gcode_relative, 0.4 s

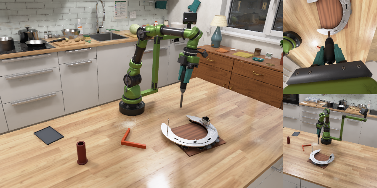R 391 30 339, -2 -16 -99, 100 -9 0, 31. Camera 1101 -796 747, -71 56 -42, 61 79 3

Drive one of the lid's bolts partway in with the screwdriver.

G91 G1 X7.1 Y87.9 Z-5.7 A0.1 B-0.3 C1.6 S0.1
